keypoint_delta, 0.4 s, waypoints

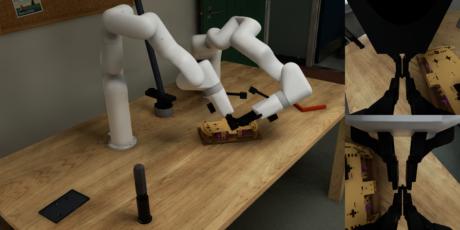R 204 691 1320, 44 87 -23, -1 -25 -97, 2. L 257 678 1323, -89 44 -9, 2 25 97, 13. Camera 815, -3 44 90, 100 6 0

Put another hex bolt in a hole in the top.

R500500500500499496500501504 L489505498499499500499499500
